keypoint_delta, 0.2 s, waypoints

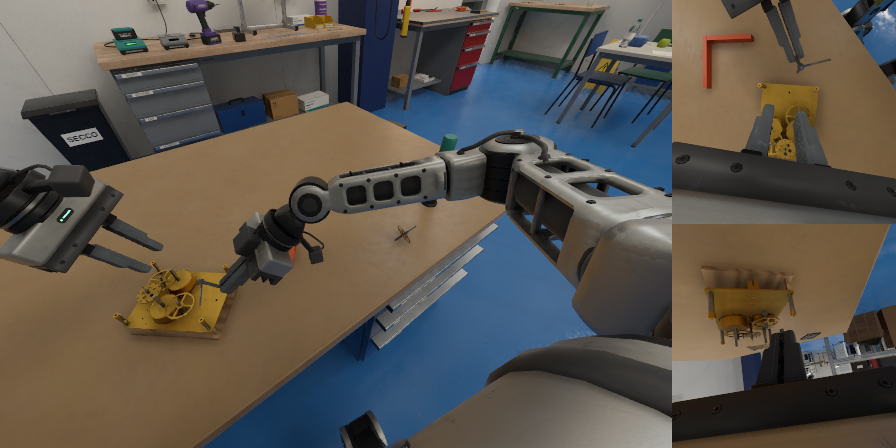R -183 378 233, -70 64 -31, 41 0 -91, 3. L -282 297 231, 40 90 17, -18 26 -95, 24. Base. Head -25 45. Camera 499, 0 71 71, 100 0 0

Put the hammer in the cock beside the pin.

R500499500502500495499500503 L500497491498502502512493505 B500500500 E501500
